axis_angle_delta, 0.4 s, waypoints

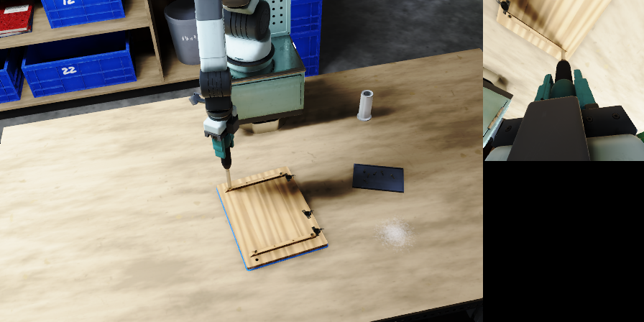R 329 -165 190, 0 1 -100, 77 -63 0, 36. Camera 1352 -247 1173, -70 9 -71, 18 98 -6

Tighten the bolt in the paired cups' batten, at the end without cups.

position: 9.2 1.1 2.4; rotation: 0.00 0.00 -1.00 27.2; gripper: 0.0
